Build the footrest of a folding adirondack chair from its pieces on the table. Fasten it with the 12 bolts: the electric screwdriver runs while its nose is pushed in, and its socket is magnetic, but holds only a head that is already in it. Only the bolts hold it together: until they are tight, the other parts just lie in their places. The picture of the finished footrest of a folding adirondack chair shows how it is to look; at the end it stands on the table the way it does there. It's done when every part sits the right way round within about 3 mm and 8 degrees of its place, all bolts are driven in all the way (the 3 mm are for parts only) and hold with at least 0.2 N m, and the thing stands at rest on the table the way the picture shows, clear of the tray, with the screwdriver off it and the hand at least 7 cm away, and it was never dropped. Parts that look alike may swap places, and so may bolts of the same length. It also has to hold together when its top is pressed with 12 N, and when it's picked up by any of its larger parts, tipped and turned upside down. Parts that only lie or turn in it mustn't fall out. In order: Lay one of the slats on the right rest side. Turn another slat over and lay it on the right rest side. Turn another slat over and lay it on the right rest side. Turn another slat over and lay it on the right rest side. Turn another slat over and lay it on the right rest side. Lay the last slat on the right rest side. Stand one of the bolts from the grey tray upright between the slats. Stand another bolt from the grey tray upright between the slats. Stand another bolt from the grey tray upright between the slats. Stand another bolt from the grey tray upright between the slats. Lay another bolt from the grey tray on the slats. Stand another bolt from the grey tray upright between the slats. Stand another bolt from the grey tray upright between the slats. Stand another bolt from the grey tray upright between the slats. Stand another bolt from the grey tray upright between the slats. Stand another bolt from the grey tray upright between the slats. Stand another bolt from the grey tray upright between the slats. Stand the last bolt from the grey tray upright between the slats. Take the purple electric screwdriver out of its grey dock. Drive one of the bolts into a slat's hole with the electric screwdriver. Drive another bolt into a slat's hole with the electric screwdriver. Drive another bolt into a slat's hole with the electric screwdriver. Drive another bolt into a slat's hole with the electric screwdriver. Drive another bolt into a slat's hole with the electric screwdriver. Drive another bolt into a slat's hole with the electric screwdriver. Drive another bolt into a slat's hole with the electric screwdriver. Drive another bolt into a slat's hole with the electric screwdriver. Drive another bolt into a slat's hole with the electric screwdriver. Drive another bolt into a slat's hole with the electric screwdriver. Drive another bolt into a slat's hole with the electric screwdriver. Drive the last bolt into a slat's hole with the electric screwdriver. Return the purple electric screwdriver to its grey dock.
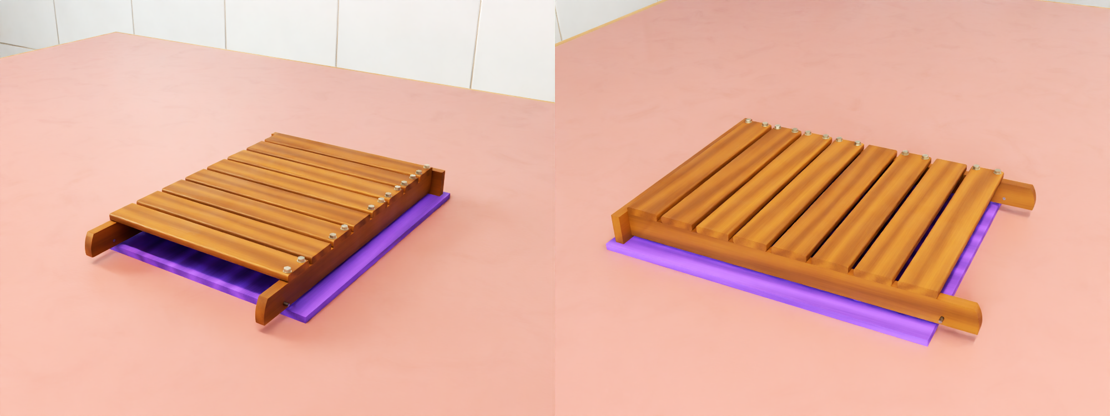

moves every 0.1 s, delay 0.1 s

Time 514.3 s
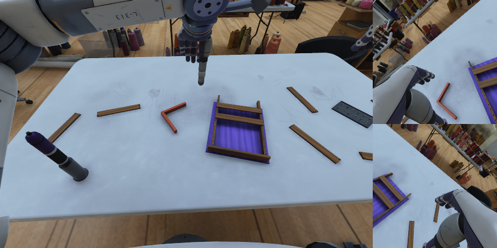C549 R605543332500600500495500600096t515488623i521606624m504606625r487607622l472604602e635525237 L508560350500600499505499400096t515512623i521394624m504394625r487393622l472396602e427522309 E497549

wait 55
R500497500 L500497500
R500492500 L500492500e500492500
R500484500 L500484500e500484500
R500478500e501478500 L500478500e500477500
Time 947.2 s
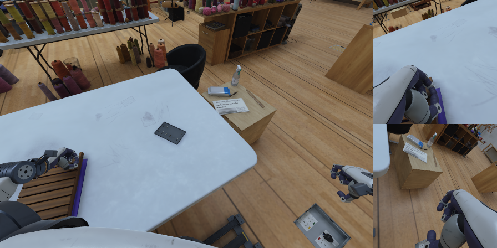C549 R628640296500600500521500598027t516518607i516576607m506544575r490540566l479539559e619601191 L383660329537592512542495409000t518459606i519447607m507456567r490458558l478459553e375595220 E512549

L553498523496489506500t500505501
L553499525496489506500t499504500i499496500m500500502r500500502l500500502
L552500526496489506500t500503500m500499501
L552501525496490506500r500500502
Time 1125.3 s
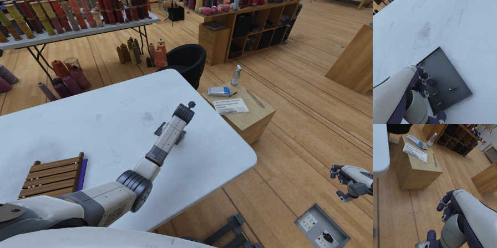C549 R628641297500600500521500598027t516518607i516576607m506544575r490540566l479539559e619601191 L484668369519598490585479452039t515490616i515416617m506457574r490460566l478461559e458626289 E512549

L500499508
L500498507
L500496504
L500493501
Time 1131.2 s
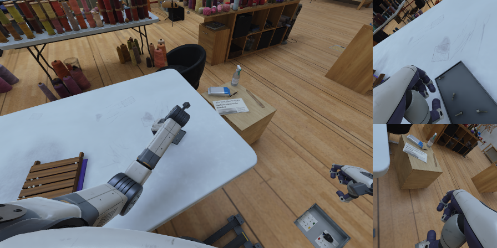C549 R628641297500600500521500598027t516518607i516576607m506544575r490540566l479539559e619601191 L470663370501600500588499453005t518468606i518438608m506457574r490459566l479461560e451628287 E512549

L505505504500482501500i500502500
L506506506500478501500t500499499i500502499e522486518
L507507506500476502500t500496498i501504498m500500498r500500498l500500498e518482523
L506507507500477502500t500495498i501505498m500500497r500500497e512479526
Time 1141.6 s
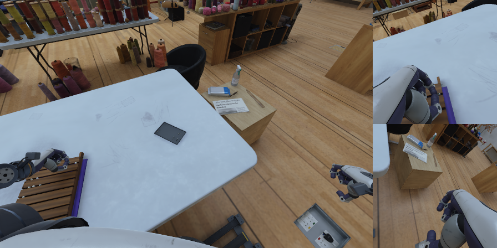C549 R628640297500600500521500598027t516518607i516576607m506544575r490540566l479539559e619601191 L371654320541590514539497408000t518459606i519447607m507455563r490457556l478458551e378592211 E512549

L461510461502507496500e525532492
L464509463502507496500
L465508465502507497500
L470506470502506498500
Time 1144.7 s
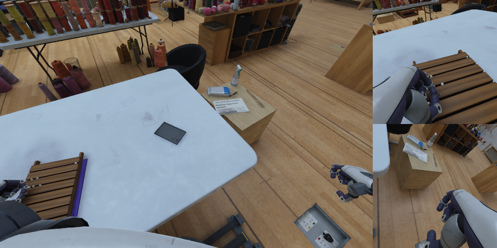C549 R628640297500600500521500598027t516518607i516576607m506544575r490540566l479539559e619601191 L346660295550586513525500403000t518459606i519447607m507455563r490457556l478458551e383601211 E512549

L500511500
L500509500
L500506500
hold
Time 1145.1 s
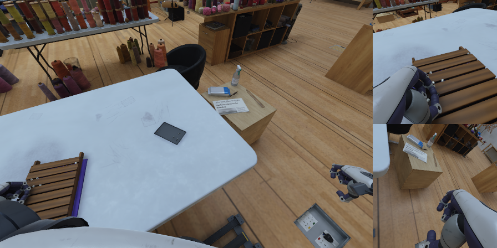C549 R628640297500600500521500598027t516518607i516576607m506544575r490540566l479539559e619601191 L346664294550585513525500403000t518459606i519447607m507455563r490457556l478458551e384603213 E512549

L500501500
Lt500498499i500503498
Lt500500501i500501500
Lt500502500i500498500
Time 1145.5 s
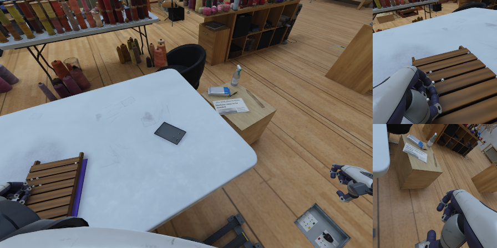C549 R628640297500600500521500598027t516518607i516576607m506544575r490540566l479539559e619601191 L346664294550586513525500403000t518459606i519447607m507455563r490457556l478458551e384603213 E512549

Lt500505500i500495500
Lt500507500i499493500m500501503r500501502l500501501
Lm500501507r500502506l501503503
Li499497501m500502507r500501504l500502505
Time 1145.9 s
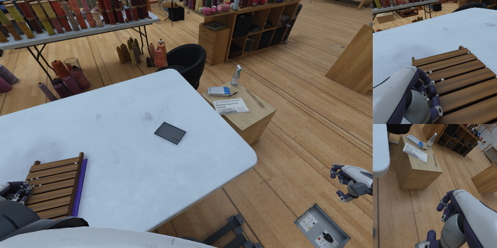C549 R628640297500600500521500598027t516518607i516576607m506544575r490540566l479539559e619601191 L346664294550586513525500403002t518465606i518441607m507456566r490459558l478460552e384603213 E512549

Lm500500506r500501503l500501503
Lm500500502r500501505l500500502
Li500499500m500500502l500499503
Lm500500502r500500504
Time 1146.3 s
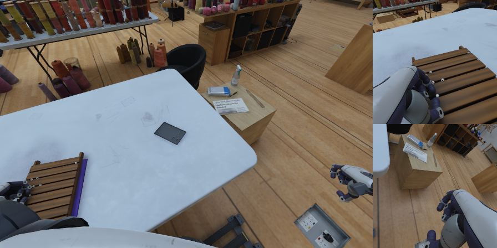C549 R628640297500600500521500598027t516518607i516576607m506544575r490540566l479539559e619601191 L346664294550586513525500403003t518466606i518440608m507457571r490460563l478461556e384603213 E512549

Li500499500l500500503
Lt499501500m500500502
Ll501501501
hold
Li499499501
hold
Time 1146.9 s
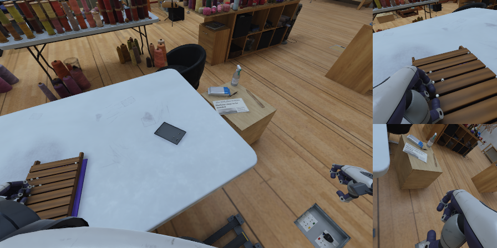C549 R628640297500600500521500598027t516518607i516576607m506544575r490540566l479539559e619601191 L346664294550586513525500403004t517467606i518439608m507457574r490460566l479461559e384603213 E512549

hold
hold
hold
hold
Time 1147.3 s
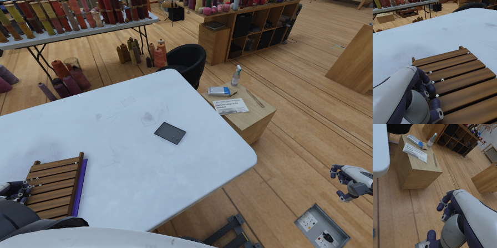C549 R628640297500600500521500598027t516518607i516576607m506544575r490540566l479539559e619601191 L346664295550586513525500403005t517467606i518439608m507457574r490460566l479461559e384603213 E512549

hold
hold
hold
hold
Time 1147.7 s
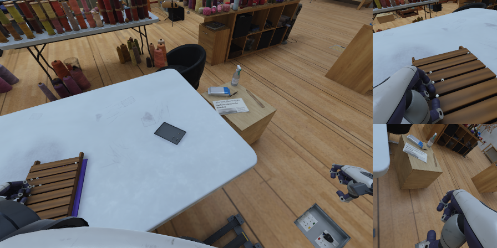C549 R628640297500600500521500598027t516518607i516576607m506544575r490540566l479539559e619601191 L346664294550586513525500403005t517467606i518439608m507457574r490460566l479461559e384603213 E512549

hold
hold
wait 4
Li500500499
hold
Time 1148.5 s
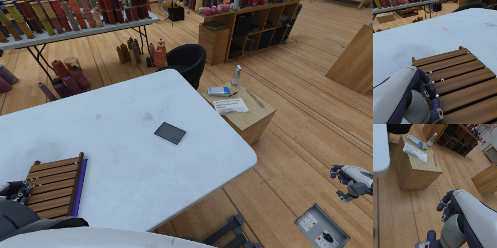C549 R628640297500600500521500598027t516518607i516576607m506544575r490540566l479539559e619601191 L346664294550586513525500403005t517467606i518439608m507457574r490460566l479461559e384603213 E512549

hold
Li500500501
hold
Lt500500501
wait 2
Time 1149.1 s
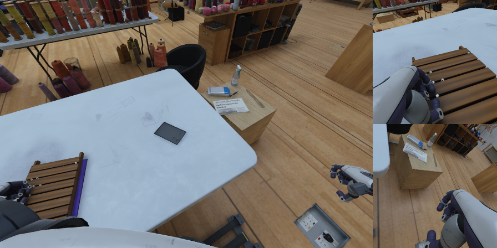C549 R628640297500600500521500598027t516518607i516576607m506544575r490540566l479539559e619601191 L346664294550586513525500403005t517467606i518439608m507457574r490460566l479461559e384603213 E512549

hold
hold
hold
hold
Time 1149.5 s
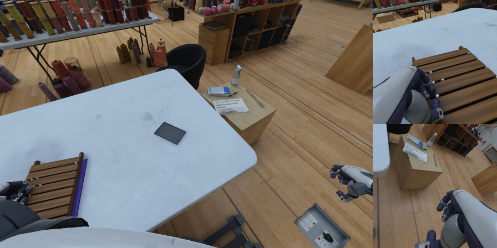C549 R628640297500600500521500598027t516518607i516576607m506544575r490540566l479539559e619601191 L346664294550586513525500403004t517467607i518439608m507457574r490460566l479461559e384603213 E512549

hold
Lt500500499
hold
Li500500499
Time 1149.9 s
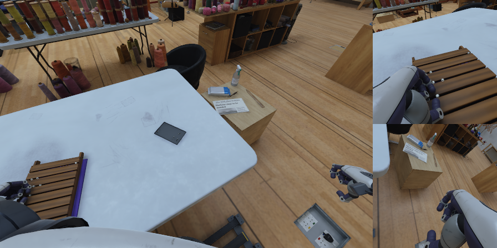C549 R628640297500600500521500598027t516518607i516576607m506544575r490540566l479539559e619601191 L346664294550586513525500403004t517467606i518439608m507457574r490460566l479461559e384603213 E512549

hold
Lt500500501
hold
Li500500501
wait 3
Lt500501500
hold
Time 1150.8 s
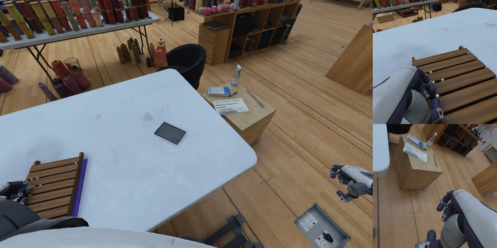C549 R628640297500600500521500598027t516518607i516576607m506544575r490540566l479539559e619601191 L346664294550586513525500403004t517467606i518439608m507457574r490460566l479461559e384603213 E512549

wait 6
Li499500500
hold
hold
hold
hold
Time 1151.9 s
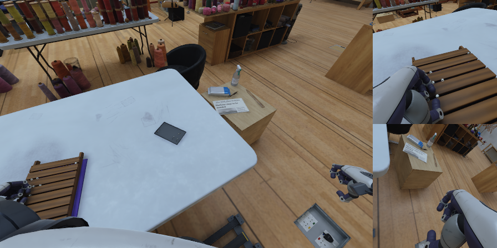C549 R628640297500600500521500598027t516518607i516576607m506544575r490540566l479539559e619601191 L346664295550586513525500403005t517468606i518439608m507457574r490460566l479461559e384603213 E512549

hold
hold
hold
hold
hold
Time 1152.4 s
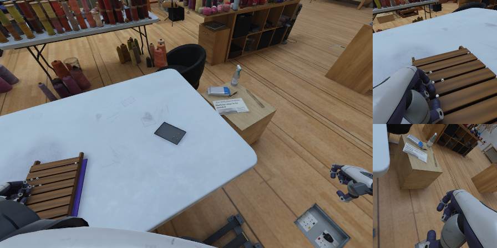C549 R628640297500600500521500598027t516518607i516576607m506544575r490540566l479539559e619601191 L346664295550586513525500403005t517468606i518439608m507457574r490460566l479461559e384603213 E512549

hold
hold
hold
hold
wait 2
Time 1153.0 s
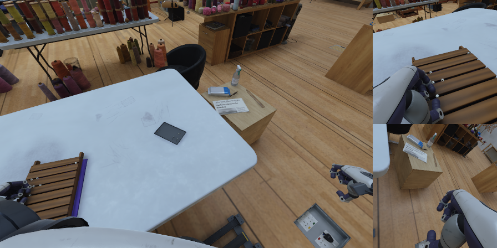C549 R628640297500600500521500598027t516518607i516576607m506544575r490540566l479539559e619601191 L346664294550586513525500403005t517468606i518439608m507457574r490460566l479461559e384603213 E512549

Li500500499
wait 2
Li500500501
Lt500499500
hold
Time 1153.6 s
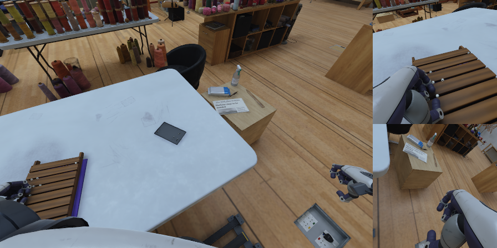C549 R628640297500600500521500598027t516518607i516576607m506544575r490540566l479539559e619601191 L346664294550586513525500403004t518467606i518439608m507457574r490460566l479461559e384603213 E512549

Lt500501500i500499500
L500498501t500503500i500497500
L500495501i499497500
L504490503
L509487505500499501500i499500500
L521490511499496502500i500501500
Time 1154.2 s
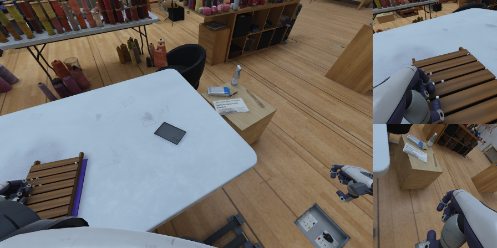C549 R628640297500600500521500598027t516518607i516576607m506544575r490540566l479539559e619601191 L346662295550586513525500403008t518470606i518436608m507457574r490460566l479461559e384602212 E512549

L534495519497494504500t500499500e507494481
L546499525496492504500
L550500528496491505500i500501500e513506489
L552501529497491505500
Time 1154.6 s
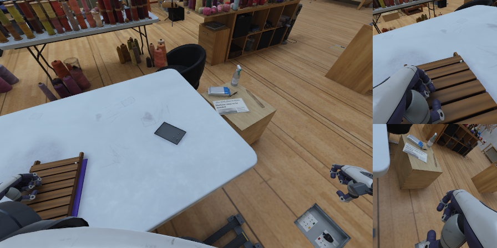C549 R628640297500600500521500598027t516518607i516576607m506544575r490540566l479539559e619601191 L357660302545588513531497405008t518469606i518437608m507457574r490460566l479461559e386600206 E512549

L551501530497491505500e512514501
L552501530497491505500
L551500531497491505500
L550499530496491505500
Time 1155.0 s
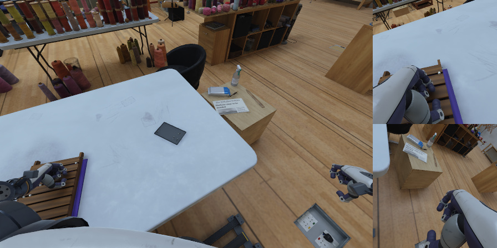C549 R628641297500600500521500598027t516518607i516576607m506544575r490540566l479539559e619601191 L378661313538592513543495410007t518469606i518437608m507457574r490460566l479461559e391606205 E512549

L550499530496491505500i500501500
L550500529496490505500t500499499i500502499
L550501528496490505500t500496498i501504498m500500498r500500498l500500498
L551501528496491505500t500499500i500501500m500499500r500500501l500500501
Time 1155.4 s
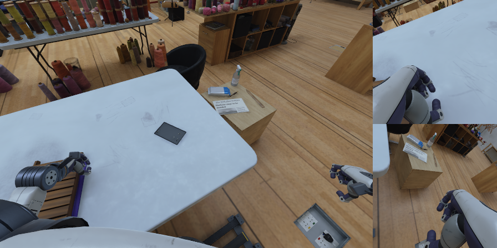C549 R628641297500600500521500598027t516518607i516576607m506544575r490540566l479539559e619601191 L397661325530595512554494416006t518468606i518438608m507457574r490460566l479461559e400619214 E512549

L551501529496491505500i500499501r500500501l500500501
L551501530496491505500t500502501
L551501530496491506500t500501501
L551502530496491506500
